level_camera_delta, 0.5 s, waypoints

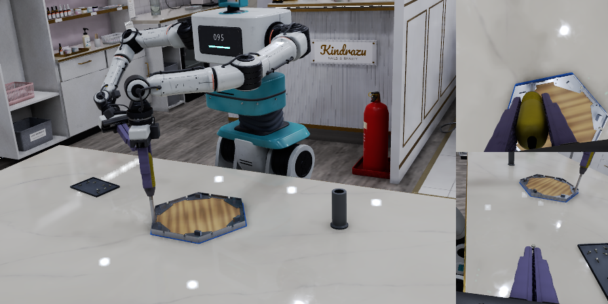R -380 637 1914, 50 51 -70, -81 0 -58, 2. L -260 579 1435, 0 100 -1, 1 1 100, 34. Base. Camera 721, -2 34 94, 100 7 0

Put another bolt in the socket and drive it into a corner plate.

R500500500500500500498 L500509500500500500490 B500500500
